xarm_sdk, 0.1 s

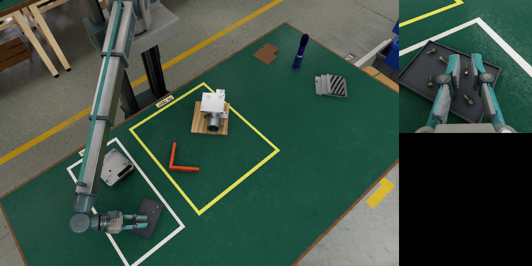R 847 -494 43, 46 79 -41, 87 -50 0, 15. Base. Camera 1283 -489 1185, -45 31 -84, 62 78 -5
arm.set_servo_cartesian([846.9, -494.4, 43.3, 179.7, -65.7, 60.3])
arm.set_gripper_position(137)
base.move(0.0, 0.0, 0.0)

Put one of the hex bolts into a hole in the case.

arm.set_servo_cartesian([846.8, -494.8, 42.4, 179.6, -65.8, 60.3])
arm.set_gripper_position(163)
base.move(0.0, 0.2, 0.0)
